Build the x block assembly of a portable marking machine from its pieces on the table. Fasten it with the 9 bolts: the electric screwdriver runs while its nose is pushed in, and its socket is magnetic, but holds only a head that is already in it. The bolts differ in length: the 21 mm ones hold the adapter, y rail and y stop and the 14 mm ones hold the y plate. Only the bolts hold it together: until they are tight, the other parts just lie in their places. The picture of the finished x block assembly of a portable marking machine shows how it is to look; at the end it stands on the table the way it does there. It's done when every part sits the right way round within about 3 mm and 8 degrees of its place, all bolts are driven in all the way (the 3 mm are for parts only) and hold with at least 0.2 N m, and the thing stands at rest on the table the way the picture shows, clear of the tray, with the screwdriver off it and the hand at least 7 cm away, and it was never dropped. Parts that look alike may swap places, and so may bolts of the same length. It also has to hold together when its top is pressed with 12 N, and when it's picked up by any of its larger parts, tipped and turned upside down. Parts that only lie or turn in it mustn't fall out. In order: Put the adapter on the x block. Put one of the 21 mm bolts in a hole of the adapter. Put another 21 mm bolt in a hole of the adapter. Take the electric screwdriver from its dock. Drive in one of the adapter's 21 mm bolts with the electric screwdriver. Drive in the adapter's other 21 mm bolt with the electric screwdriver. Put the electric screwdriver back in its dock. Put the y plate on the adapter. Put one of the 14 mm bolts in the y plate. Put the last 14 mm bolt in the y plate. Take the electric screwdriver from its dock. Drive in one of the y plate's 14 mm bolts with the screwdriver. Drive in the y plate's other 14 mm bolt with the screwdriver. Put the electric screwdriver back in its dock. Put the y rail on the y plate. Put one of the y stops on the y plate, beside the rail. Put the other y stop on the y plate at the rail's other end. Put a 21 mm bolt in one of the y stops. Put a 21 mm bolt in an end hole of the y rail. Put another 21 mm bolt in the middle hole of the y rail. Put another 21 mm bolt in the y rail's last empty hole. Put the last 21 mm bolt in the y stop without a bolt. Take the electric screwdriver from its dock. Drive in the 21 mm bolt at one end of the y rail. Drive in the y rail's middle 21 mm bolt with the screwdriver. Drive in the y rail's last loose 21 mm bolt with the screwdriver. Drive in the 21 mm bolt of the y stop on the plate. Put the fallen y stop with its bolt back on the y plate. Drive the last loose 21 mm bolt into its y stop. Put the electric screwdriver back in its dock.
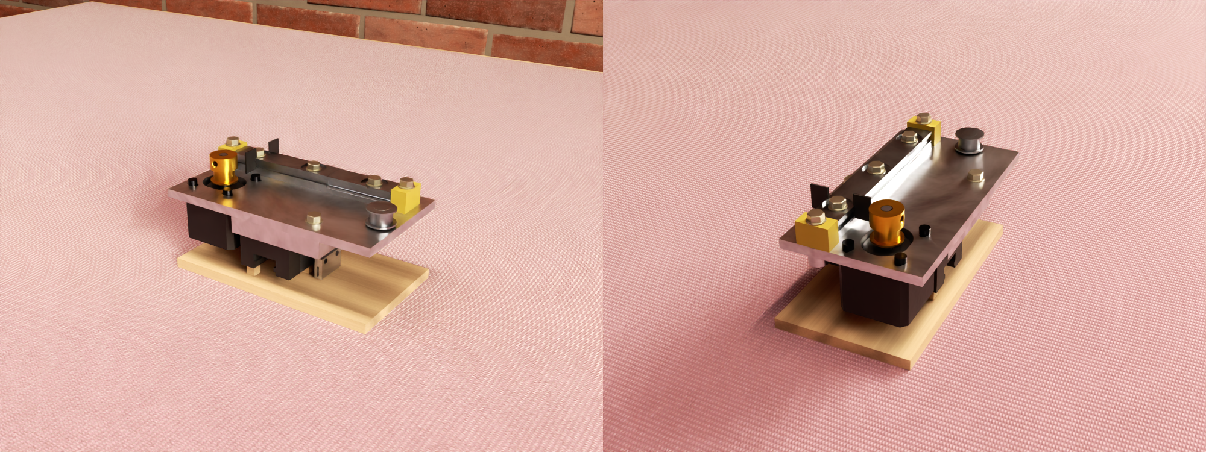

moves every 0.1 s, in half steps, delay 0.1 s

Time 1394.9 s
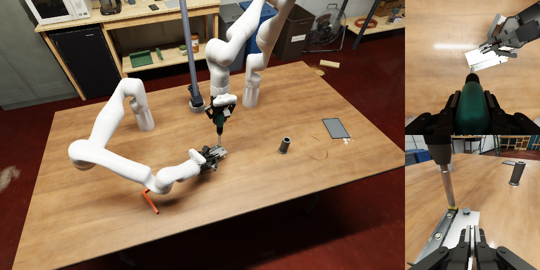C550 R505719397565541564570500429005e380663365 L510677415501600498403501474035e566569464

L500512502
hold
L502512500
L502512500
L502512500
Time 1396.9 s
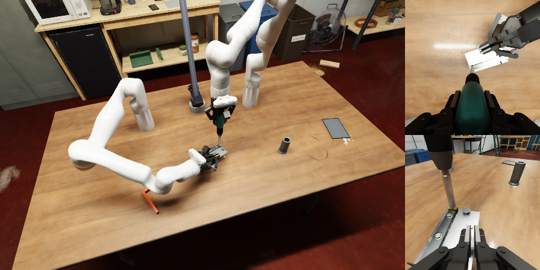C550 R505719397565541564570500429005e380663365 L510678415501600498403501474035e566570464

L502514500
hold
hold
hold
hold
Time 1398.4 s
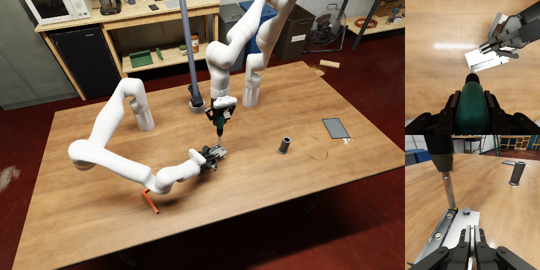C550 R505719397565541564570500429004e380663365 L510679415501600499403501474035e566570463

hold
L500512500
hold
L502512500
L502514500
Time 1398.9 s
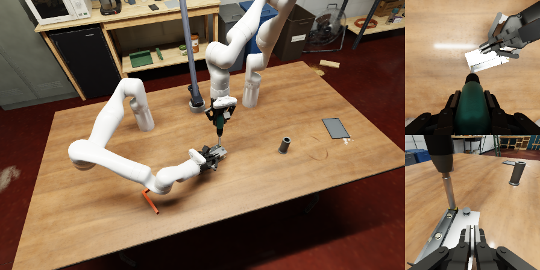C550 R505719397565541564570500429004e380663365 L510679415501600499403501474035e565570463

hold
hold
L502512500
hold
hold
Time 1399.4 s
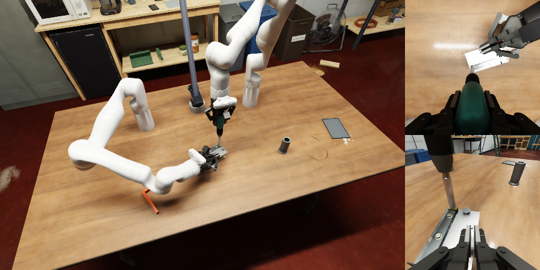C550 R505719397565541564570500429004e380663365 L510679415501600499403501474035e565570463

hold
hold
hold
hold
Le509508484
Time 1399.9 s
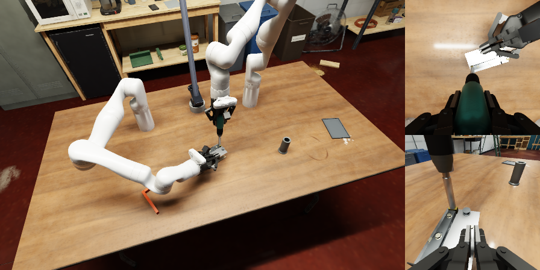C550 R505719397565541564570500429004e380663365 L510679415501600499403501474035e566570463

hold
hold
hold
hold
hold
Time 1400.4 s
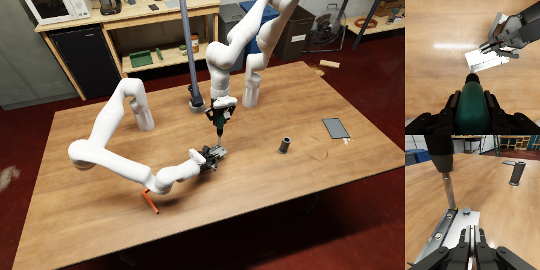C550 R505719397565541564570500429004e379663365 L510679415501600499403501474035e567571462

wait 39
L500510500
L500506500
L500496500
L500484500
L504470499
L508450501500498500500
L522442498500494500500
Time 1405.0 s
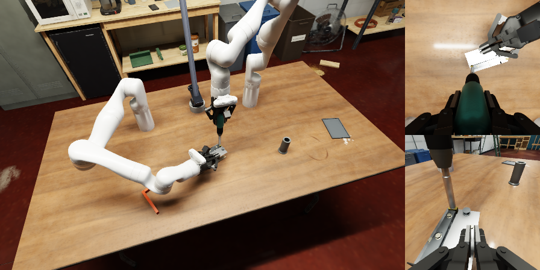C550 R505719397565541564570500429004e379663365 L510676415501600498403500474035e567570463

L538448499500490500500
L555452498500486500500
L564456497500484500500
R500508500 L580464494502480500500
R500506500498500502504 L588470492502478500500
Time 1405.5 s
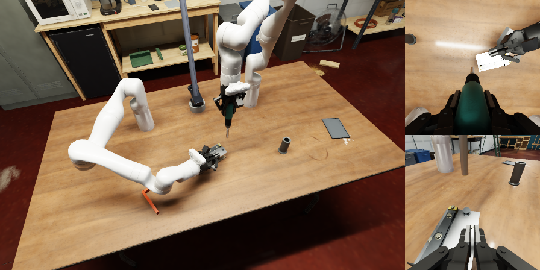C550 R505719397565541564570500429004e379663365 L521663415501600498406500465035e572566474

R500500498 L591474496500478500500
R497492496 L587476501500480498500
R497482492 L587480499500478498500
R495472495 L586482495500478500500
R491466494 L588488494500478500500
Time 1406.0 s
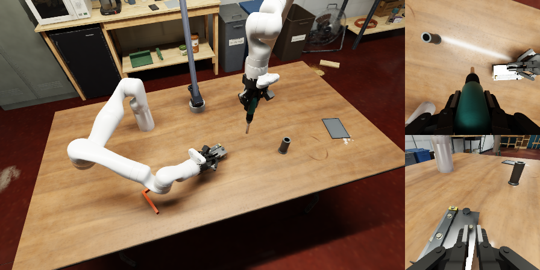C550 R504717397565542563570500428010e379661365 L544657414501600499415500447035e576563486

R486460490 L590494494500478498500
R486450488 L591500498502478500500
R491442494500498500530 L592500502500478500500
R495432495 L592502502500478500500
R495430497500500500500 L591506498500478498500
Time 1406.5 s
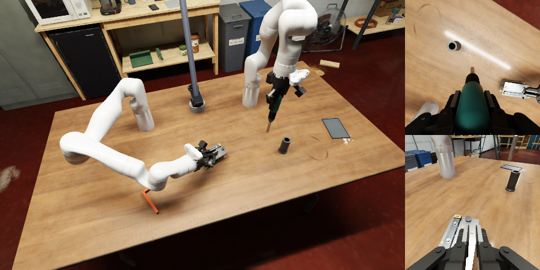C550 R502706394565542563570500429010e377653366 L568656414501600499427500431035e578562491

R498434498 L584514495500480498500
R502442500 L575520497500482498500
R504460501 L559526500500486500500
R504474501 L543530500500490500500
R502488500 L525528502
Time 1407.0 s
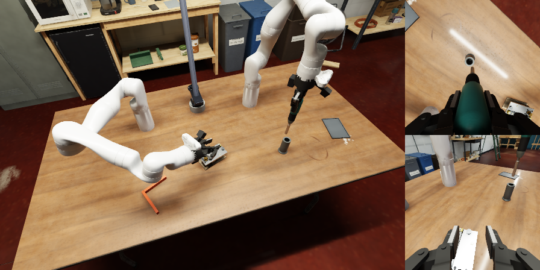C550 R501690394565542563570500429040e376642368 L589660414501600499440500420035e583563491

L511524502500498498500
R500500500 L502516502
L500512500
hold
L500500498
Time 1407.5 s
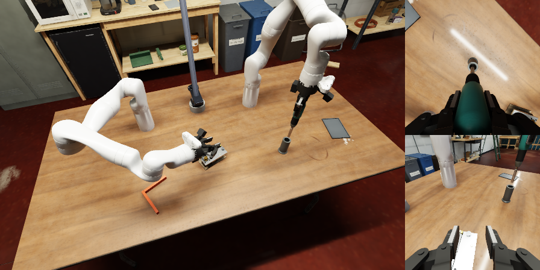C550 R502688394565542563570500429040e376641368 L593666414502600500442501418035e584563490

hold
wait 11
L500500500
L500502500
L500508500
L500514498
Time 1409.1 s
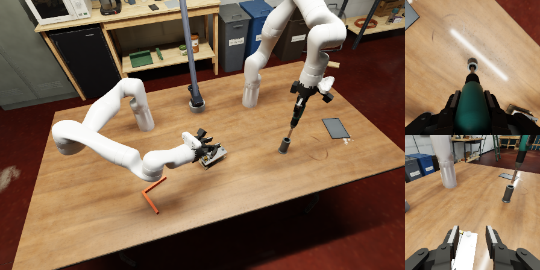C550 R502688394565542563570500429040e376641368 L593667414502600499442501418035e585563489

L502520500
L502524500
L502528500
L500530500
L500532500
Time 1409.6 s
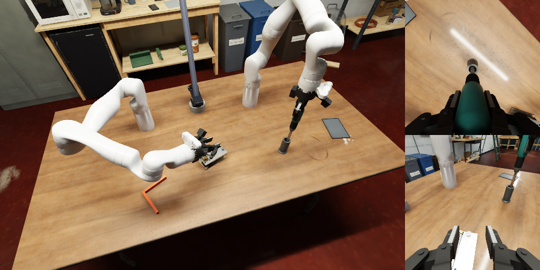C550 R502688394565542563570500429040e376641368 L593673414502600500442501418035e586564487

L500534498
L500536500
L500536500
L498536502
L498534502
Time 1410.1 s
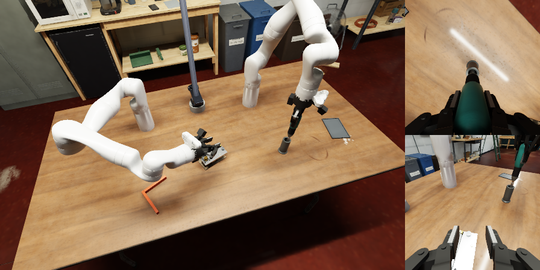C550 R502688394565542563570500429040e376641368 L593683413502600500442501418035e589566484

L500528502
L500522500
L500514500
L500506500
hold
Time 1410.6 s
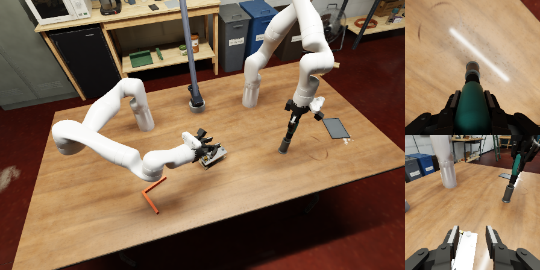C550 R502688394565542563570500429040e376641368 L593690414502600500442501419035e591567480

L500500500
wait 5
L500500500
L500502500
L500504498
L502506498
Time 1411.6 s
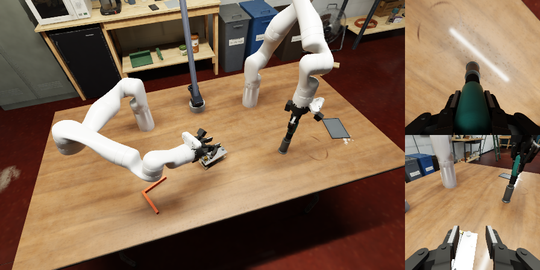C550 R502688394565542563570500429040e376641368 L593691414502600500442501418035e591567480

L500508498
L500508500
L502506498
L500498500500500500500
L502498498
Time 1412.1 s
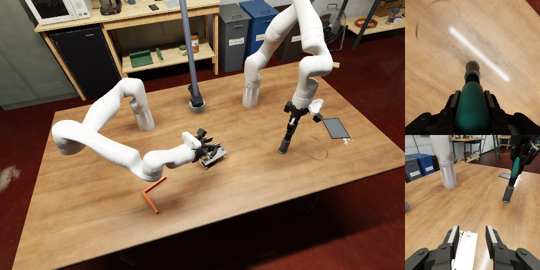C550 R502688394565542563570500429040e376641368 L592693414501600500442501418035e592568479

hold
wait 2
L502498500498500498500
hold
L502500500498498498527
hold
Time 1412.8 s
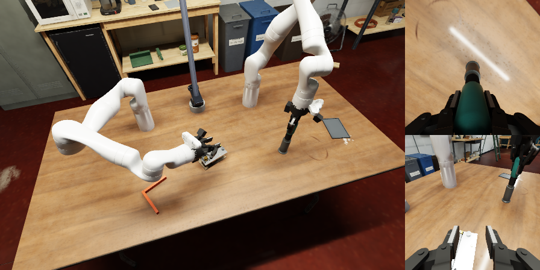C550 R502688394565542563570500429040e376641368 L593693414501600500442501419035e592568479

L502500498
hold
hold
L500500502
hold
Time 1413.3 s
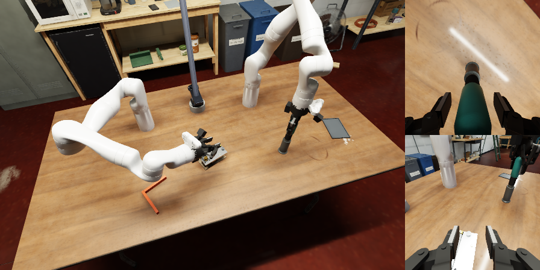C550 R502688394565542563570500429040e376641368 L593693414502600500443501418063e592568479

L500496500
L500490498
L500472498
L500456500
L500440498
L500434498
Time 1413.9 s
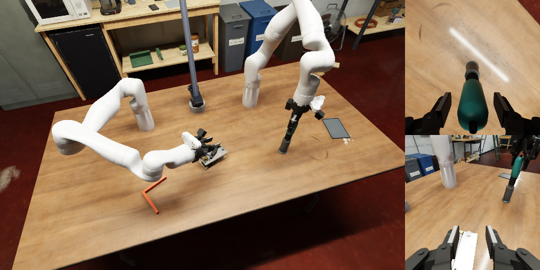C550 R502688394565542563570500429040e376641368 L593687413502600499443501418063e590567482

L498434498
L496444501
L498460500
L500474502
L500488502
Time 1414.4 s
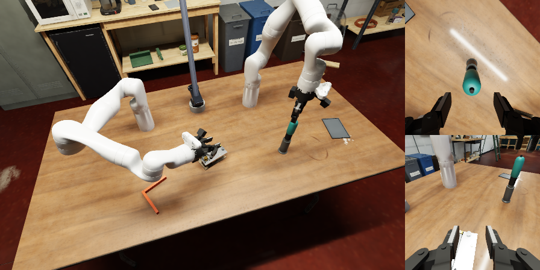C550 R502688394565542563570500429040e376641368 L592672413502600499443500418063e586564488

hold
L500500500
hold
hold
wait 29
R496500499
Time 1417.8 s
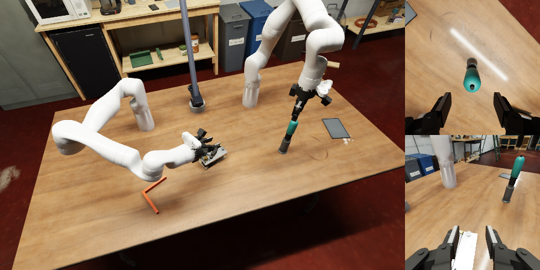C550 R502688394565542563570500429040e376641368 L592670414502600500443501418063e585564488

R487500498500500500540
R472498493500500500540
R457494489500500500540
R440490484500500500540
R428490483
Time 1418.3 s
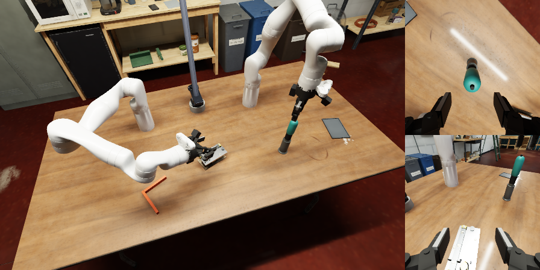C550 R495688392565542563570500428078e372641370 L592670414502600500443501418063e585564488

R421492480
R419492478
R419490478
R418488482
R426488485
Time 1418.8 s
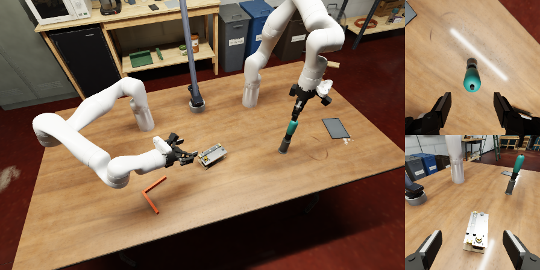C550 R474685387565542563570499428085e356640376 L592670414502600500443501418063e585564488

R438492485
R455494488
R470496491
R485498497
hold
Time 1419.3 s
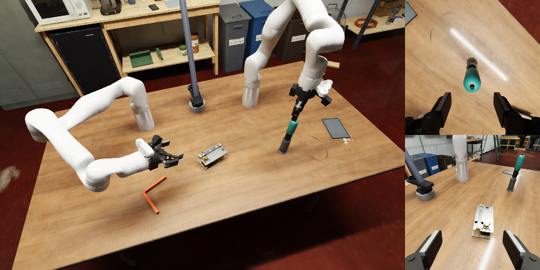C550 R461683383565542563570499428085e348639382 L592670414502600500443501418063e585564488

R500500500
hold
hold
hold
hold
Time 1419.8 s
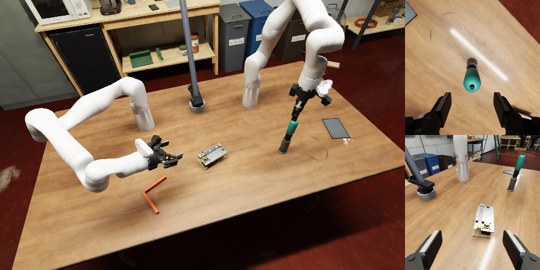C550 R460683383565542563570500429085e347639382 L592670414502600500443501418063e585564488

hold
hold
hold
hold
hold
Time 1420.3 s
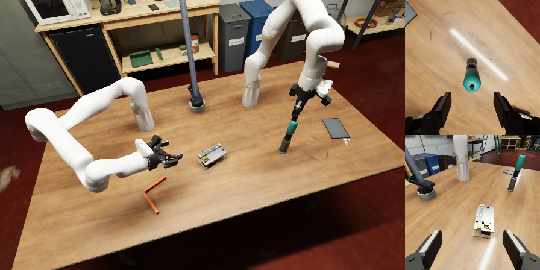C550 R460683383565542564570500429085e347639382 L592670414502600500443501418063e585564488

done
